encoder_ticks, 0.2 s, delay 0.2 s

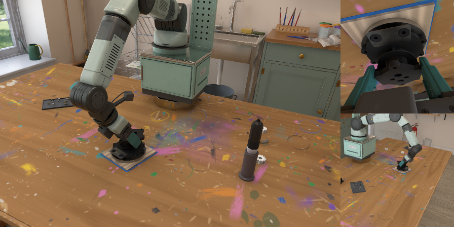R joints -9 67 -8 77 19 70 7, 451 39 64, -53 14 -83, -26 -97 0, 73. Camera 1057 463 545, -80 -37 -47, -43 90 3
1949,2811,1954,2928,2259,2842,2122,73

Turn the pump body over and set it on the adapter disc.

1949,2813,1954,2927,2259,2841,2122,90
